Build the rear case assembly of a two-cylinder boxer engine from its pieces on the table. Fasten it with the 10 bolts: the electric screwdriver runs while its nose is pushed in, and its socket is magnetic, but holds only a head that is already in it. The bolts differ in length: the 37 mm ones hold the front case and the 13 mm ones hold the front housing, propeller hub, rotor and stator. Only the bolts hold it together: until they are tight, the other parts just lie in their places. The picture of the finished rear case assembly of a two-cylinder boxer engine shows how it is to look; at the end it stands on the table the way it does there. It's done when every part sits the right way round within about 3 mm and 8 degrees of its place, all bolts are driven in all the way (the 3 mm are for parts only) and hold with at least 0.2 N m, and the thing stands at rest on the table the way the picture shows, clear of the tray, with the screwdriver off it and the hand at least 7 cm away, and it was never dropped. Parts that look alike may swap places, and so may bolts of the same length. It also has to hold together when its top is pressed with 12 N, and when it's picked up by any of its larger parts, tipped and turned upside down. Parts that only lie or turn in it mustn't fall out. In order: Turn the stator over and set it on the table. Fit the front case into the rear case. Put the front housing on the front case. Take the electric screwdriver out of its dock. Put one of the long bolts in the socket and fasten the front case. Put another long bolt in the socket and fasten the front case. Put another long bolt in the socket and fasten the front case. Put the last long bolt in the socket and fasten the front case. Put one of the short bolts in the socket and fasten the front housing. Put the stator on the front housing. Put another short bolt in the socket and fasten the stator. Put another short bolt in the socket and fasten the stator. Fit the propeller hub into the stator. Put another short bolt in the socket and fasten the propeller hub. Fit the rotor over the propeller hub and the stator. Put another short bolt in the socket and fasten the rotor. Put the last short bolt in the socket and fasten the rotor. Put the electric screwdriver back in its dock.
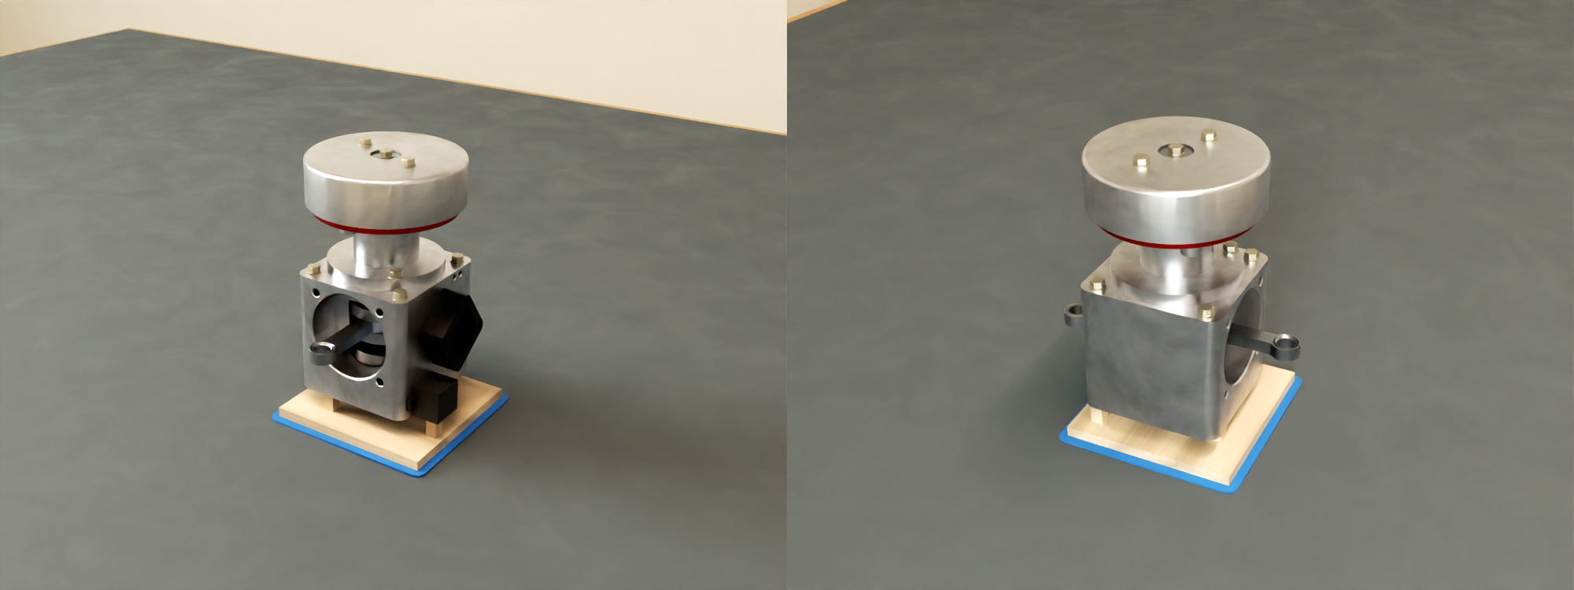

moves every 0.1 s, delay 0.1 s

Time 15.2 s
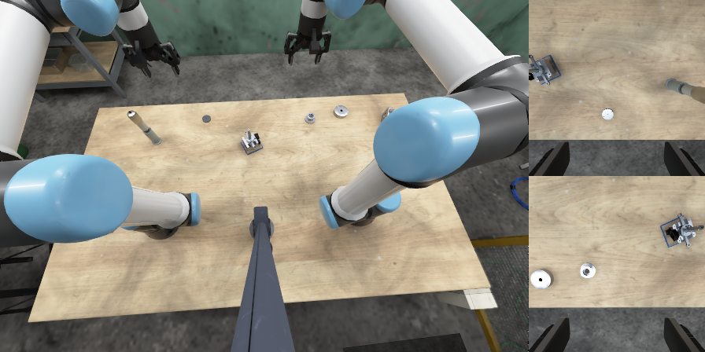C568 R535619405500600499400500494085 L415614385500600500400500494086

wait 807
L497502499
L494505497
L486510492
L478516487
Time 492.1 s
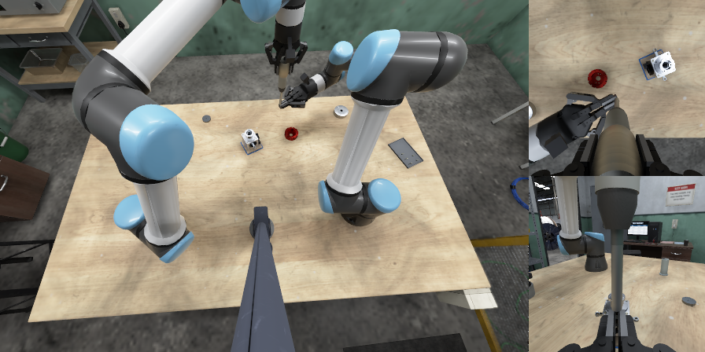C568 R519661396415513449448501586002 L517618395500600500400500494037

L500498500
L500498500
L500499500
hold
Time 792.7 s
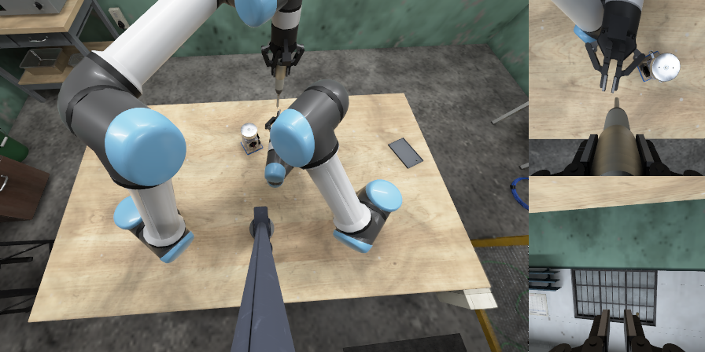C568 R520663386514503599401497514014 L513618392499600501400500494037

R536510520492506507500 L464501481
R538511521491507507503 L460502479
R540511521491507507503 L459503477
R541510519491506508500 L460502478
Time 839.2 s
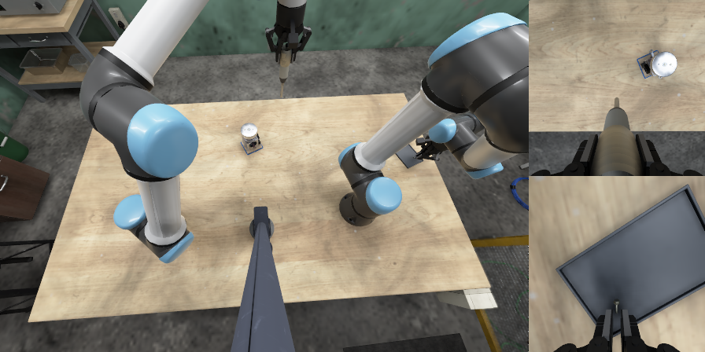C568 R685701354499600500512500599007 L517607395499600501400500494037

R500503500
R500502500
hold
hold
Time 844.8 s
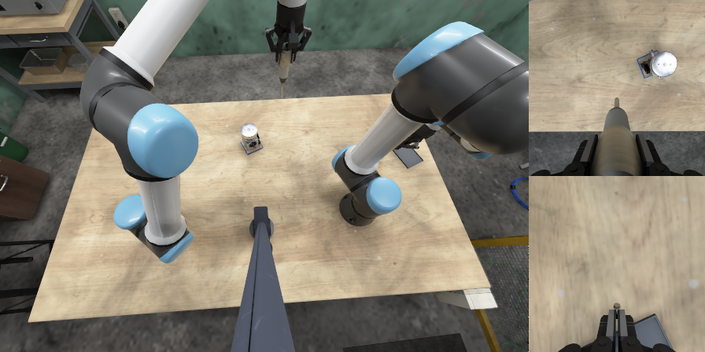C568 R651691363473596492500508600002 L517607395499600501400499494037

R454490511498496513500
R454490512497496513500
R454490513497495513500
R453490512498495513500
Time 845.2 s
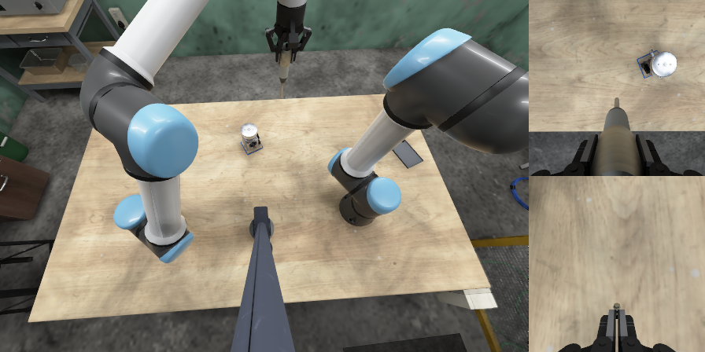C568 R631686368457589486492511599002 L517607395499600501400499494037

R453490512498496513500
R453490512498497513500
R455491512497496512500
R456491511497496512500
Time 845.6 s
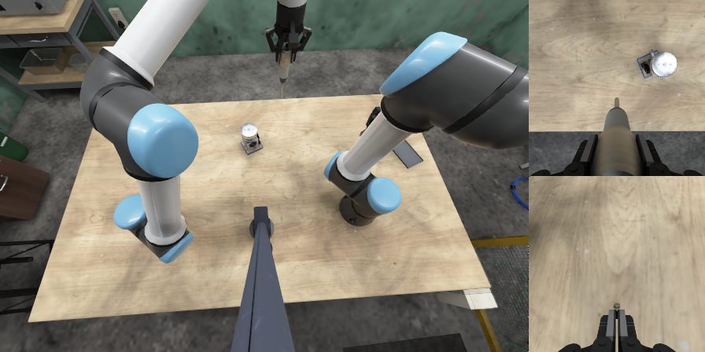C568 R610682373443580480483513598002 L517607395499600501400499494037

R454490511498496513500
R454489512498497513500
R455489512497497513500
R454489512498496513500
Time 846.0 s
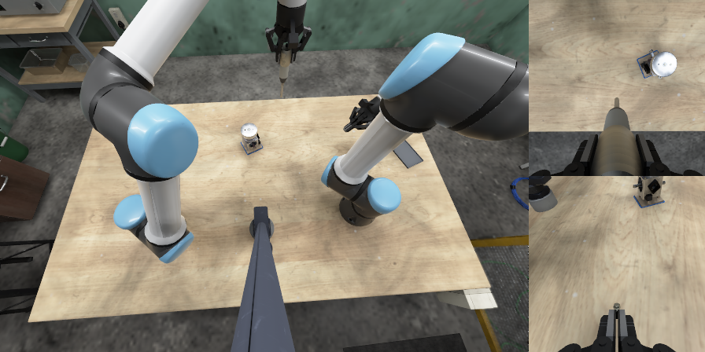C568 R590677378432568472474513596002 L517607395499600501400499494037

R454489512498496513500
R453490512497496513500
R454491512497497513500
R455491512498497513500
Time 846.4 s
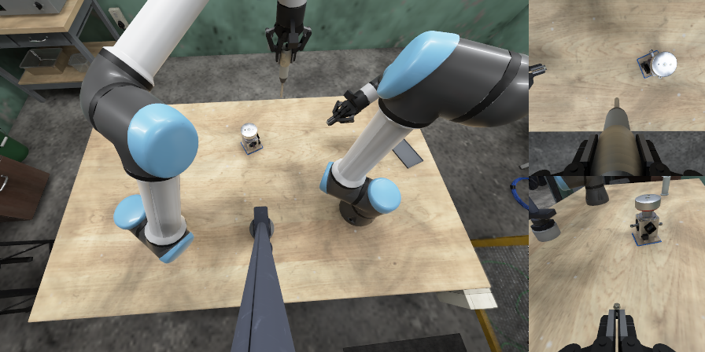C568 R570672383424554465465512593002 L517607395499600501400499494037

R455490512498497513500
R454490512497496512500
R454490512497496513500
R454490512497497513500
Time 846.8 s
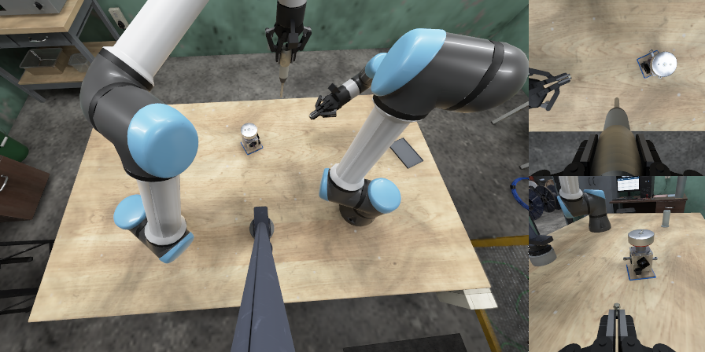C568 R550668388418539458458509590002 L517607395499600501400499494037

R454490513497497513500
R456490513497497512500
R459491511497497512500
R466493509498497510500
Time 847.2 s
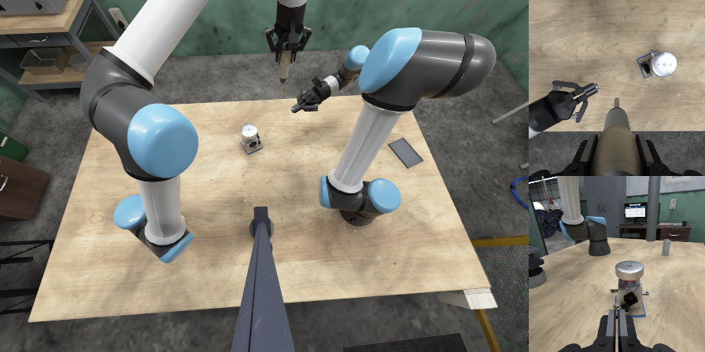C568 R530663393416523452451504587002 L517607395499600501400499494037

R476496507498498507500
R486498505499500505500
R494499502
hold
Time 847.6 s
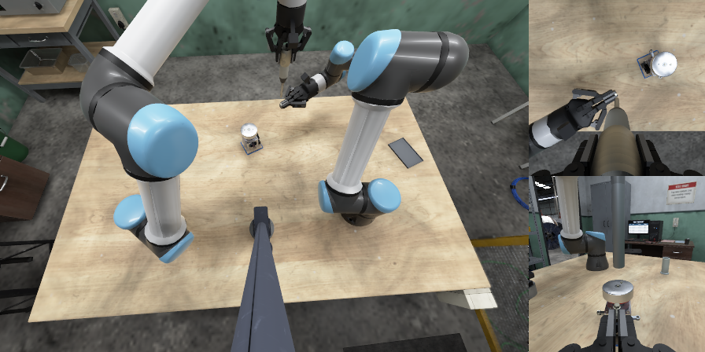C568 R519661396415513448448501585002 L517607395499600501400499494037

hold
hold
hold
R500500500
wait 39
L500501500
L500505500
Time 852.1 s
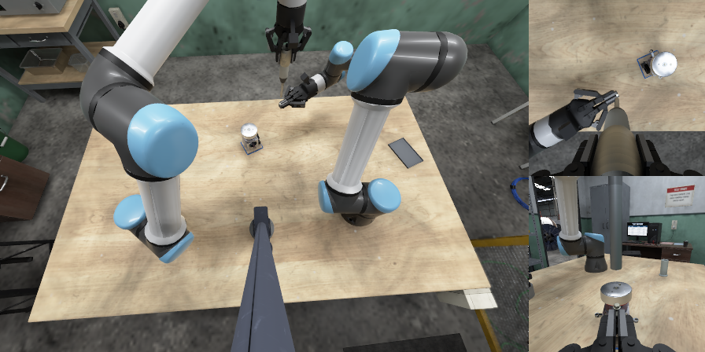C568 R519661396415512449448500586002 L517607395499600501400499494037

L499509500
L499513500
L500514500
L500512500
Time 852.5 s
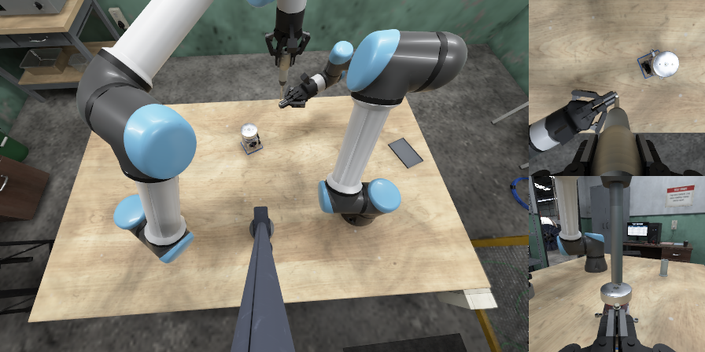C568 R519661396415512449448500586002 L517611395499600501400500494037

L500508500
L500505500
L500503500
L500501499
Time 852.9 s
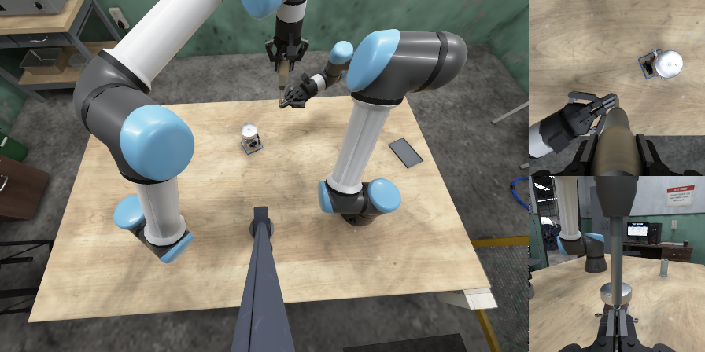C568 R519661396415512449448500586002 L517615395499600501400499494037

L500501499
L500500500
hold
hold
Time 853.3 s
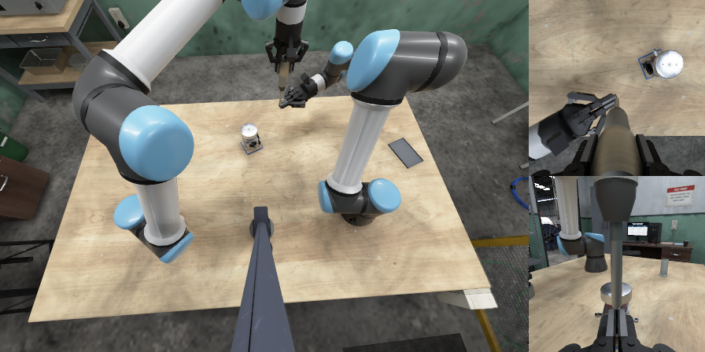C568 R519661396415512449448500586002 L517616395499600501400499494037

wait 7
L500500500
L500501500
L501503500
R500499500 L501504500
L501504501
L501504501
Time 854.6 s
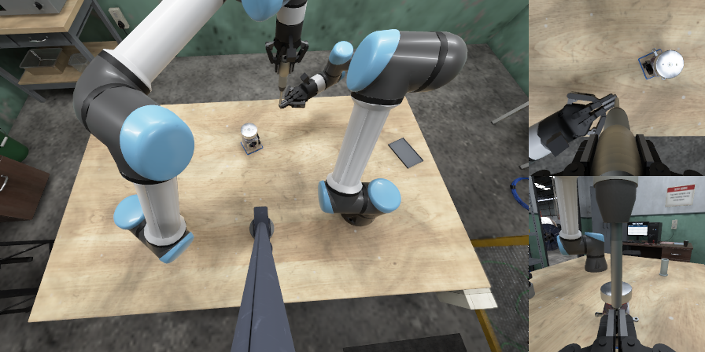C568 R519661396415512449448501586002 L517617395499600501400499494037

L500505500
L500505500
hold
hold
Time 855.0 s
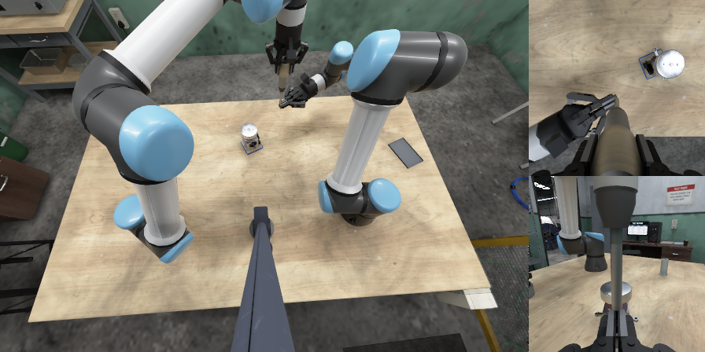C568 R519661396415513449448500586002 L517617395499600501400499494037

L501501500
L501498500
L501497500
hold
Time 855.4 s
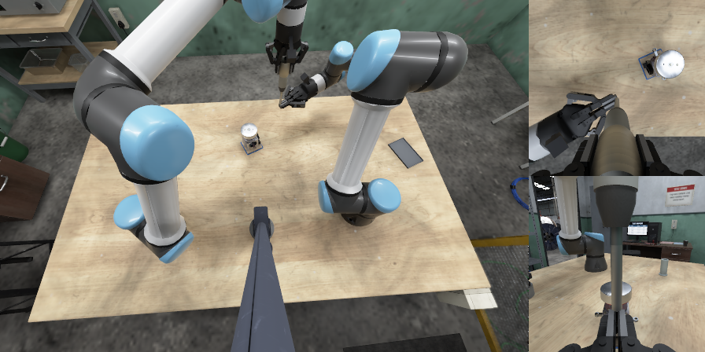C568 R519661396415512449449500586002 L517617395499600501400499494037

L500499500
hold
hold
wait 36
R500500500500500500514
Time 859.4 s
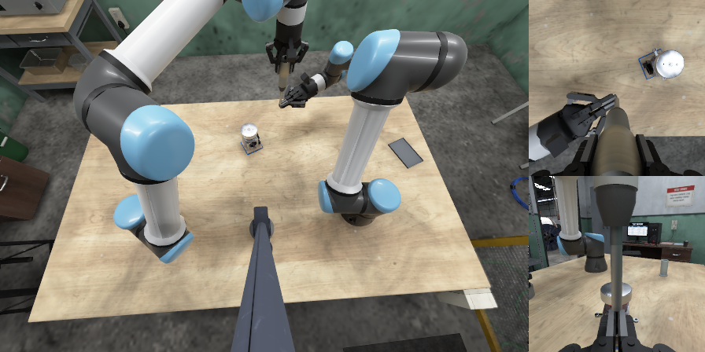C568 R519661396415512449448500586002 L517617395499600501400499494037

R500500500500500500508
hold
hold
hold
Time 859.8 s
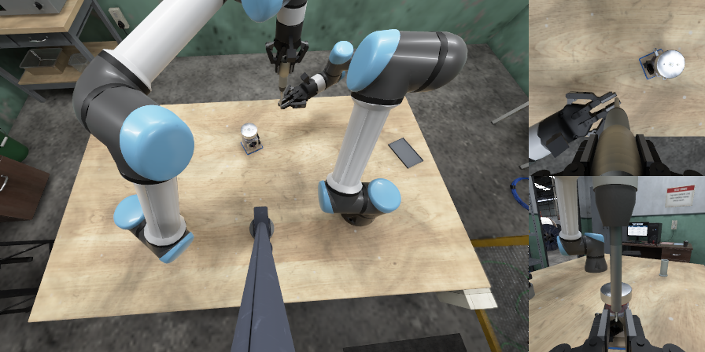C568 R519661396415512449448500586014 L517617395499600501400500494037

R501500501
R504499502
R508498505
R513498508
R515498508502498499500 L497500498
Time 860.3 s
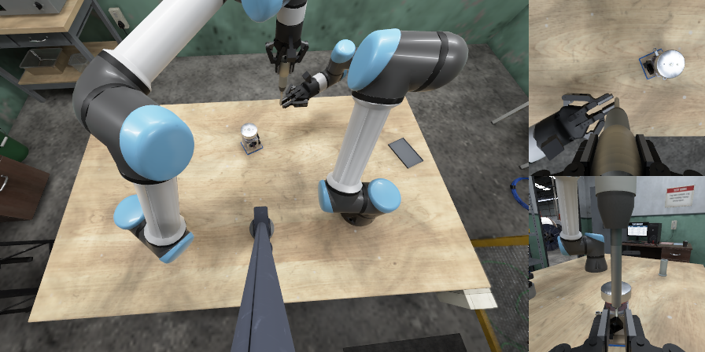C568 R521660398415512449448500586014 L517617395499600501400500494037

R515498506505496497500 L494500496
R513499501510493494500 L487500491
R511501495516490492500 L479502485
R509501491520487490500 L473502481
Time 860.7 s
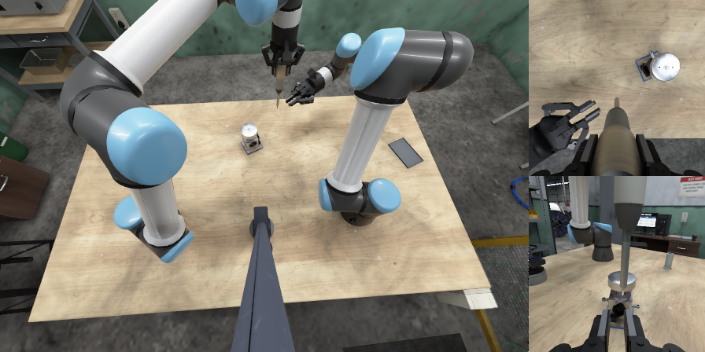C568 R528660399420523444442494581014 L513618392499600501400500494037

R508501489521486489500 L470502478
R508501489521486488500 L468503476
R508502489521486488500 L466504476
R507501490521486489500 L469505478
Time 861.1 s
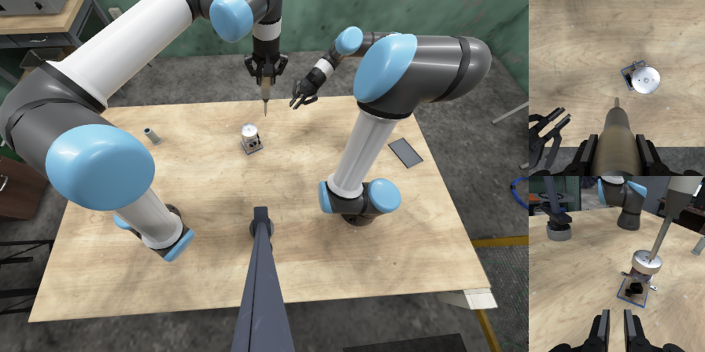C568 R532660395438552441425482564014 L499620382500600502400500494037

R507501490521486489500 L473506480
R508502490522487489500 L480508485
R508502490522486488500 L487510490
R508501490522486488500 L493510496
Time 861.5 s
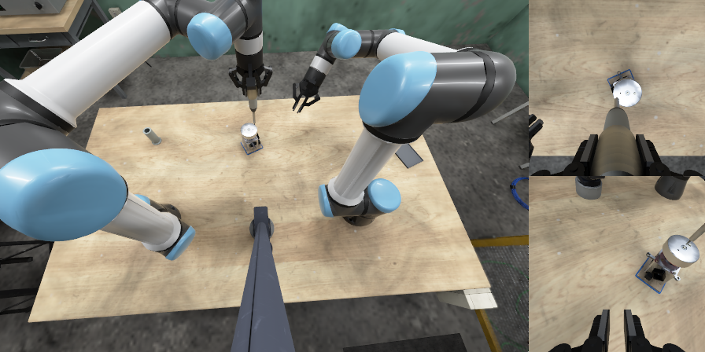C568 R535661390460578451411479540014 L488623375500600501400500494037

R508501490522486488500 L497507499
R508500490522486488500 L499503500
R508500490522486488500 L500500500
R507500491520487489500
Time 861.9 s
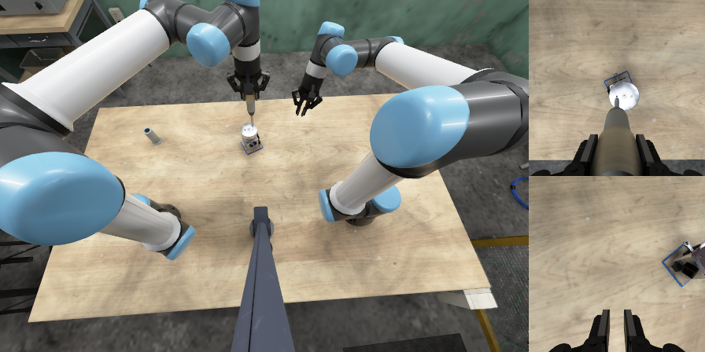C568 R539662386483595473402486514014 L487626374499600501400500494037

R507500492519488490500
R505500494515491493500
R503500495510494495500
R502500497506496497500
